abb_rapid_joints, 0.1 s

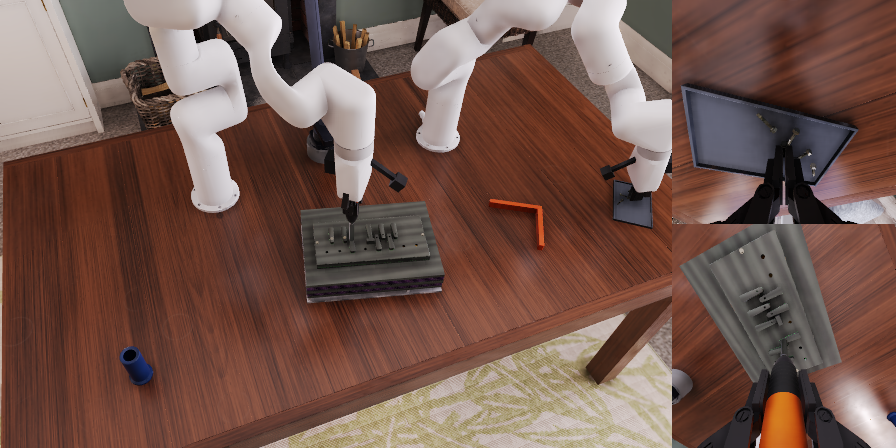R joints 11 -11 25 128 6 61 -19, 389 -74 986, 1 2 -100, 79 -61 -1, 30. L joints -17 31 -26 118 19 28 -168, 457 707 790, 6 14 -99, -92 39 0, 2. Camera 1114 -387 1861, -60 23 -77, 35 94 1
T_ROB_R: MoveAbsJ [11.5,-11.4,24.7,128.5,6.1,61.3,-19.4], vmax, fine, tool0;
T_ROB_R: g_MoveTo 29.6;
T_ROB_L: MoveAbsJ [-16.6,30.7,-26.1,117.6,19.1,27.9,-167.9], vmax, fine, tool0;
T_ROB_L: g_MoveTo 2.0;

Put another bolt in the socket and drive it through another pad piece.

T_ROB_R: MoveAbsJ [11.5,-11.0,24.8,129.0,5.8,60.9,-19.0], vmax, fine, tool0;
T_ROB_R: g_MoveTo 0.0;
T_ROB_L: g_MoveTo 0.0;
